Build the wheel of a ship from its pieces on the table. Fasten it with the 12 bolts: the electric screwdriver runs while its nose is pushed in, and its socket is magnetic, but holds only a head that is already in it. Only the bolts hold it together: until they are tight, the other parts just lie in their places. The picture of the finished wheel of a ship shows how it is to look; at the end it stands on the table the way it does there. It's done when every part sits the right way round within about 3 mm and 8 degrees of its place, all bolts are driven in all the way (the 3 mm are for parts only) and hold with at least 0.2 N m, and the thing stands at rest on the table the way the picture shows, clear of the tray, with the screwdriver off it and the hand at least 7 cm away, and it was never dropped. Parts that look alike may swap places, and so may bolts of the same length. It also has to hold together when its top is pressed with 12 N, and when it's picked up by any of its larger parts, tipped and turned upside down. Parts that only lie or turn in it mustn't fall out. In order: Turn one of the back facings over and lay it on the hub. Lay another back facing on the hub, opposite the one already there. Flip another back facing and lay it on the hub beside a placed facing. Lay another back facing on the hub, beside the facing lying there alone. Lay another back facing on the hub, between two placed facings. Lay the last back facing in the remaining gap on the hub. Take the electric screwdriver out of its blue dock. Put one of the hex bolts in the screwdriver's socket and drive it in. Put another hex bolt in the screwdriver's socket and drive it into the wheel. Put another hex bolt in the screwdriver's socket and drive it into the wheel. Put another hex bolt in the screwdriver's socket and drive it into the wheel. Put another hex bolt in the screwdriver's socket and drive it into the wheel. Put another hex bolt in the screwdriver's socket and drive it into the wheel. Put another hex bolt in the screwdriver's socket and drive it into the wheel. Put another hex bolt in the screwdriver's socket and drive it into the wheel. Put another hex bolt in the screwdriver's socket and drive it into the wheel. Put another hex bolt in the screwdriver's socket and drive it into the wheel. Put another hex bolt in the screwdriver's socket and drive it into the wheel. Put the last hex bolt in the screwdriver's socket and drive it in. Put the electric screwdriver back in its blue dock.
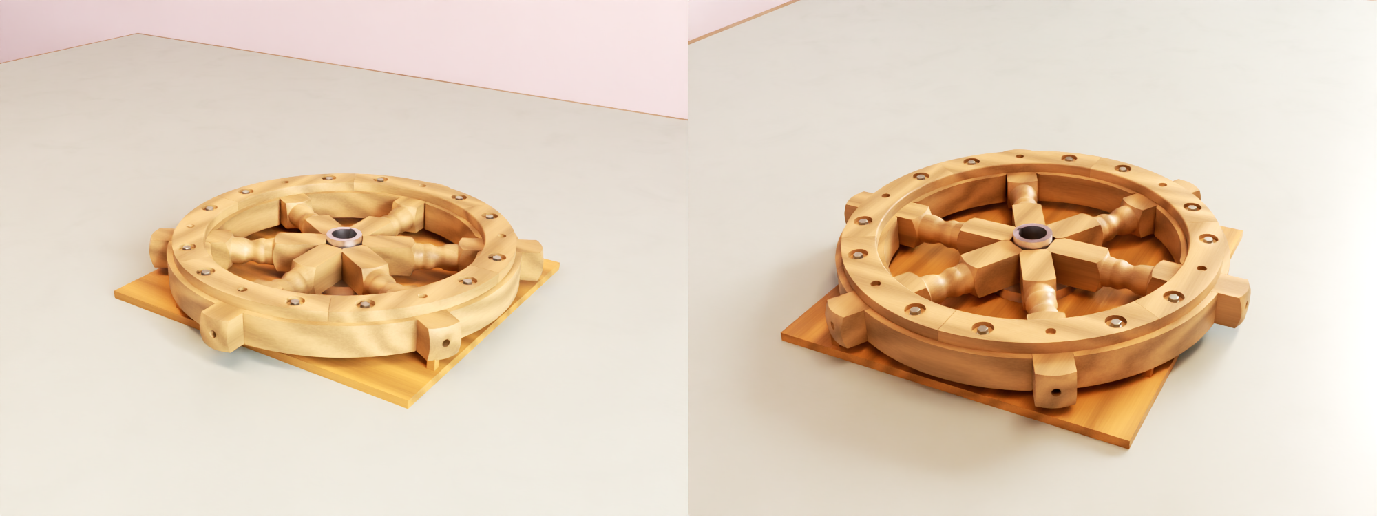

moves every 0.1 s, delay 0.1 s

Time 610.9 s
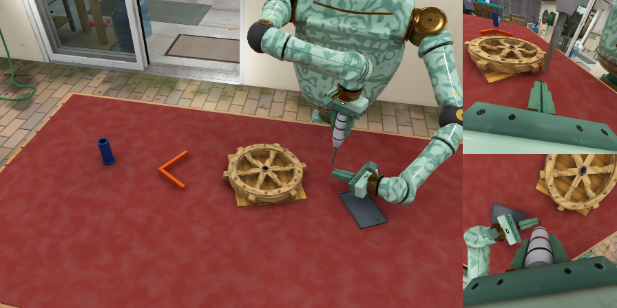C543 R586690482498600492426504567037e524632522 L583735476427527563565499576002e672685488

R504504497
R504504497
R503504498
R502503499
R501502500
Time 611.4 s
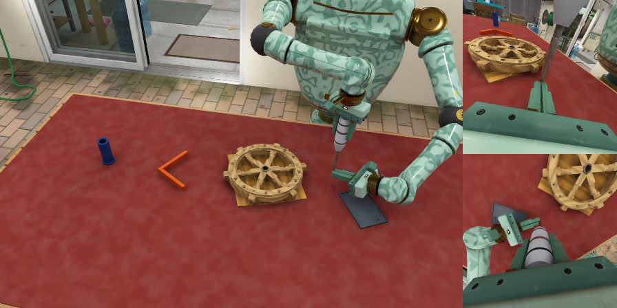C543 R587693481498600492426504567037e526634521 L583735476427527563565499576002e672685488

R500501500
R500501501
R500500500500507500500
R500499500500517500500e500507500
R500499500500524500500
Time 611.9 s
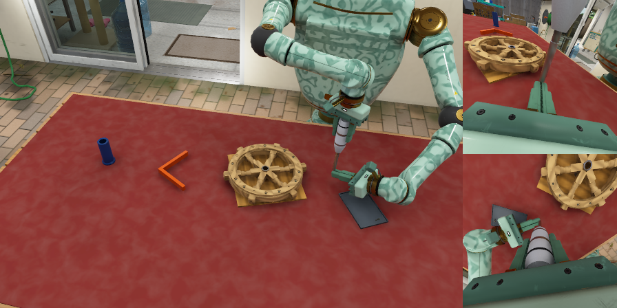C543 R587694480497600493431503572037e526635521 L583736476427527563565499576002e672685488

R501499501499526500500
R501499501499526500500 L500498501
R501499501500526500500
R500499501500526500500
R499500500499526500500
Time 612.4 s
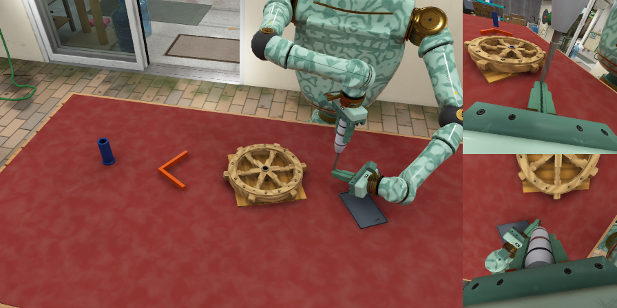C543 R588694479494600495472503596037e527638521 L583735476427527563565499576002e672684488

R499500500499526500500
R500499499500526500500
R501499500500525500500
R501499502499525500500
R500498502499512500500
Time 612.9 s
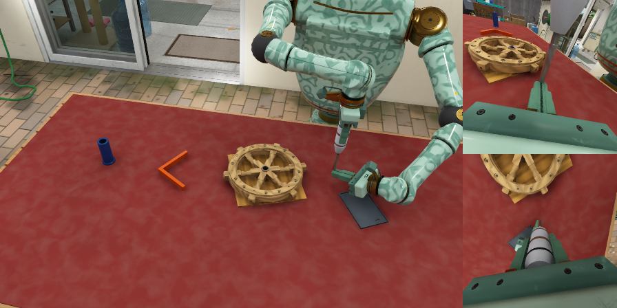C543 R588695478493600498519503598037e527640521 L583735476427527563565499576001e672684488

R499498501500491500500e498502500
R499498500500477500500
R500499500500473500500
R501498500500473500500
R502498501499472501500
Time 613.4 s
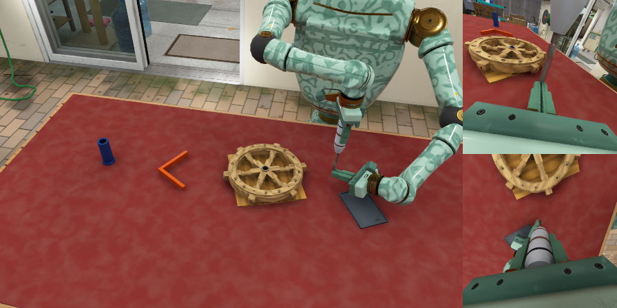C543 R588695478494600496490503599037e526640521 L583735476427527562565499576002e673685487

R501499501499472501500
R500499501500472500500
R499499501500472500500
R499499501500473500500
R500499501500474500500
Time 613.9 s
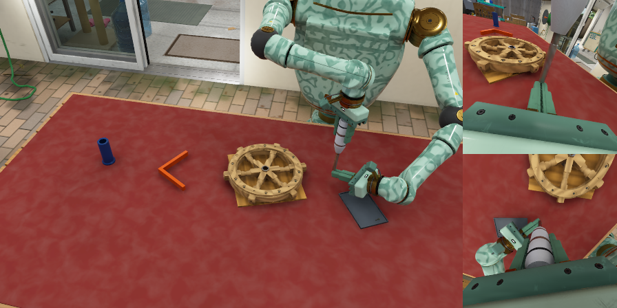C543 R588695480496600493446504584037e526637521 L583735476427527562565499576001e673685487

R500498501500473500500
R500498502500482500500
R501498501500496500500
R501499501500504500500
R500499501
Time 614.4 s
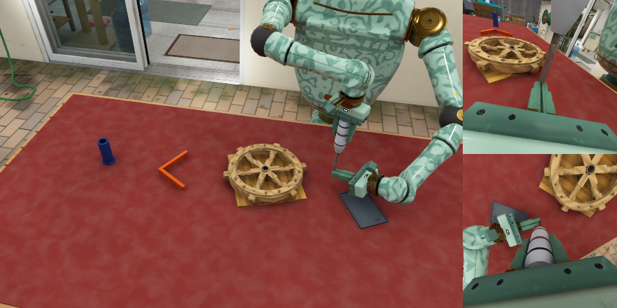C543 R588695480498600492425504566037e526635521 L583735476427527563565499576002e673685487

hold
R500497501
hold
hold
hold
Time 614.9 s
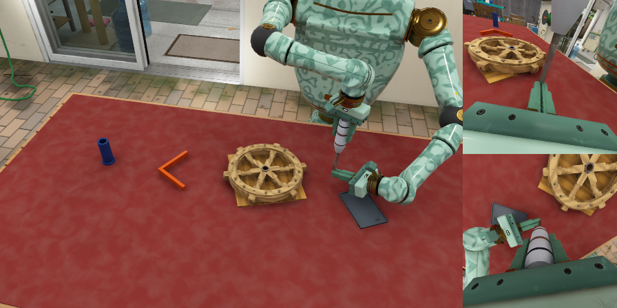C543 R588694480498600492426504567037e526635521 L583735476427527563565499576002e673685487

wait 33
R500498501
hold
R500499501
L500500500500500500515
L500500500500500500508
R500498501
hold
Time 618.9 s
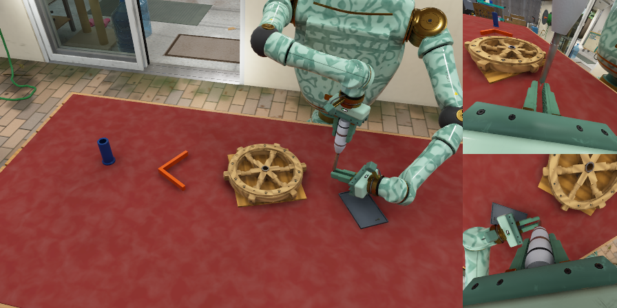C543 R588695481498600492426504567037e526635521 L583735476427527563565499576009e673685487

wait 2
R500497500 L501500500
R500496500 L503499498
R499494502e498501501 L506499496499499499500
R494491504 L510498492497497497500
R487489508 L512499488494492493511
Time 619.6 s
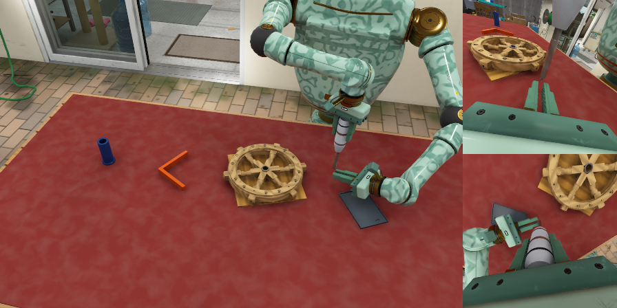C543 R587693481498600492426504567037e526635521 L585735475427528562564499577009e673684487

R478488512 L513500484490486485500
R471489516 L512500482488480479500
R468492518 L510498482488477477500
R468494518 L509497483490476476500
R468495518 L509497483492475475500
